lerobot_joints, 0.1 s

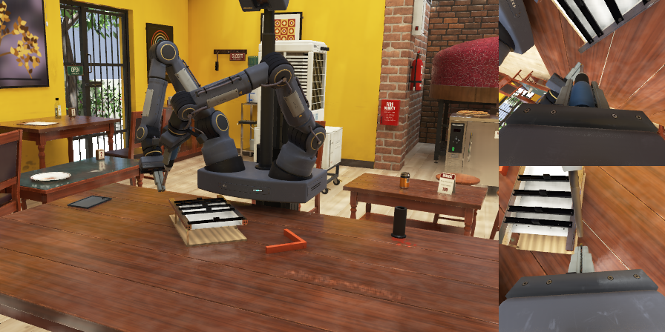R joints 10 24 -25 131 70 34 27, 372 -231 106, 37 51 -77, 81 -58 0, 2. L joints -22 52 15 74 7 66 -57, 433 -147 234, -33 -47 -82, 94 -9 -33, 34. Torso joints 505. Base. Camera 1743 776 535, -88 -42 -20, -44 90 2
{"right_j1.pos": 10.3, "right_j2.pos": 24.2, "right_j3.pos": -24.6, "right_j4.pos": 131.4, "right_j5.pos": 70.2, "right_j6.pos": 34.3, "right_j7.pos": 26.9, "right_grip.pos": 1, "left_j1.pos": -22.5, "left_j2.pos": 52.2, "left_j3.pos": 15.3, "left_j4.pos": 74.0, "left_j5.pos": 6.9, "left_j6.pos": 65.8, "left_j7.pos": -57.2, "left_grip.pos": 31, "t1.pos": 505.2, "forward.pos": 0.0, "left.pos": 0.0, "turn_left.pos": 0.0}

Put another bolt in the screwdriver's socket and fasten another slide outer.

{"right_j1.pos": 9.1, "right_j2.pos": 23.0, "right_j3.pos": -24.6, "right_j4.pos": 131.5, "right_j5.pos": 69.1, "right_j6.pos": 34.2, "right_j7.pos": 28.6, "right_grip.pos": 0, "left_j1.pos": -22.4, "left_j2.pos": 52.2, "left_j3.pos": 15.3, "left_j4.pos": 74.0, "left_j5.pos": 6.9, "left_j6.pos": 65.9, "left_j7.pos": -57.3, "left_grip.pos": 22, "t1.pos": 505.3, "forward.pos": 0.0, "left.pos": -0.1, "turn_left.pos": 0.0}
